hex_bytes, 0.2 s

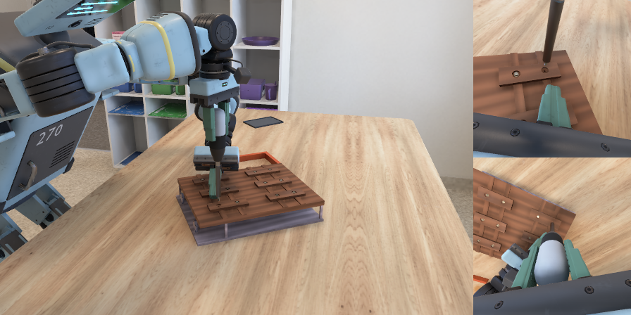R -44 280 831, 1 100 -1, -57 0 -82, 36. L -59 451 879, -5 60 -80, -100 1 7, 0. Base. Camera 1286, 0 38 93, 100 1 0

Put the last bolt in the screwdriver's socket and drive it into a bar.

7EF7F7839800800800C35800800800800800800FFF800800800
